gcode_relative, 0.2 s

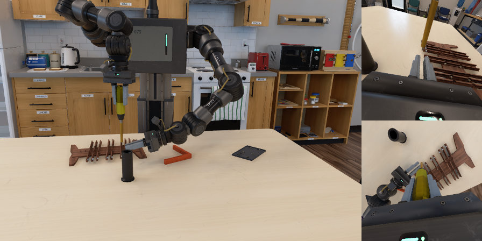R 549 -66 256, 0 0 -100, -20 -98 0, 29. L 542 -42 70, 20 -95 -25, -98 -21 -2, 10. Base. Camera 1677 187 503, -96 -2 -27, -3 100 2

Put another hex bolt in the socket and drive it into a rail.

T1 G91 G1 X-14.5 Y-1.9 Z14.3 A0.0 B0.0 C0.0 S0.0
T2 G91 G1 X-10.6 Y-8.5 Z-2.3 A5.0 B0.0 C-7.5 S9.8
